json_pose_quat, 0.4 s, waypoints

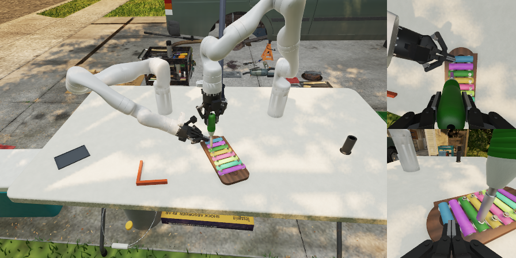R 352 -73 44, -7 89 -46, 100 8 0, 0. L 402 -40 197, 0 0 -100, -41 91 0, 36. Camera 1208 -29 790, -78 -9 -62, -9 100 -3
{"right": {"position": [0.352, -0.073, 0.044], "rotation": [0.383, -0.580, -0.626, -0.354], "gripper": 0.000}, "left": {"position": [0.402, -0.040, 0.197], "rotation": [0.001, -0.208, 0.978, -0.002], "gripper": 0.036}}

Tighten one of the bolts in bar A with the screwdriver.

{"right": {"position": [0.353, -0.074, 0.038], "rotation": [0.380, -0.582, -0.628, -0.351]}, "left": {"position": [0.406, -0.038, 0.194], "rotation": [-0.002, -0.209, 0.978, -0.002], "gripper": 0.026}}
